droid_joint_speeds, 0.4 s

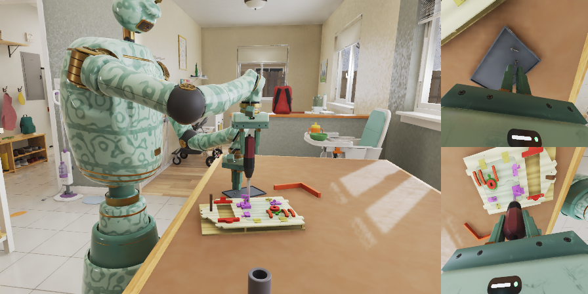R joints 78 21 -72 91 117 -126 6, 492 -76 211, 0 0 -100, -96 -26 0, 34. L joints 30 4 -35 90 68 -136 154, 439 80 30, 0 -1 -100, -91 42 0, 8. Torso joints 338. Base. Camera 536 -992 410, -15 97 -20, 99 15 0

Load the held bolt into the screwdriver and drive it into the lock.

[-0.01, 0.01, 0.00, 0.01, 0.00, 0.00, 0.00, 0.78, 0.00, 0.00, 0.00, 0.00, 0.00, 0.00, 0.00, 0.92, 0.000, 0.000, 0.000, 0.000]
